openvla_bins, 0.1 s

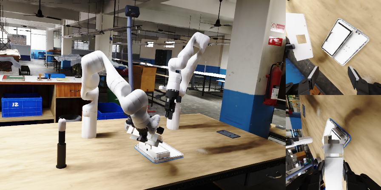R 20 192 1126, 17 54 83, -36 81 -46, 40. L 146 118 1302, -18 97 -15, 35 20 91, 71. Camera 551, 8 -98 -18

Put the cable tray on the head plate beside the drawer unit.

135 126 134 139 126 119 92 113 127 120 123 123 130 236
